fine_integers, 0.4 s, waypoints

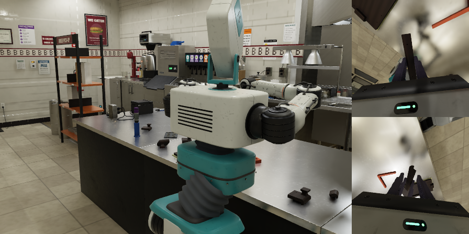R 397 194 214, 5 29 -95, -79 60 14, 46. L 429 248 166, -42 -6 -90, 71 -65 -28, 26. Base. Camera -738 -707 588, 63 75 -20, 77 -64 0
39664,19440,21444,-12868,26443,3618,4571,42879,24755,16648,-26705,-12538,6350,2580,0,0,0

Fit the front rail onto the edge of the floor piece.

39603,18849,23048,-12888,26458,3600,4571,43809,30061,13942,-28939,-8477,4732,1017,1,4,-1
